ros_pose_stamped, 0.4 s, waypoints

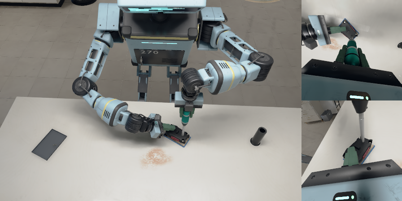R 467 80 57, -23 85 -47, 97 26 0, 0. L 493 131 208, 2 0 -100, 0 100 0, 32. Base. Camera 1127 16 1073, -63 -4 -78, -6 100 0
right_pose: {position: {x: 0.4675, y: 0.0799, z: 0.0566}, orientation: {x: -0.522, y: -0.679, z: -0.313, w: 0.410}}
right_gripper: {position: 0.0000}
left_pose: {position: {x: 0.4931, y: 0.1307, z: 0.2084}, orientation: {x: 0.001, y: 1.000, z: 0.002, w: 0.010}}
left_gripper: {position: 0.0319}
base: {forward: 0.0000, left: 0.0000, turn_left: 0.000}

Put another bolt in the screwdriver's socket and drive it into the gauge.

right_pose: {position: {x: 0.4680, y: 0.0799, z: 0.0549}, orientation: {x: -0.522, y: -0.679, z: -0.314, w: 0.409}}
left_pose: {position: {x: 0.4931, y: 0.1310, z: 0.2057}, orientation: {x: 0.001, y: 1.000, z: 0.002, w: 0.007}}
left_gripper: {position: 0.0002}
base: {forward: 0.0000, left: 0.0001, turn_left: 0.000}
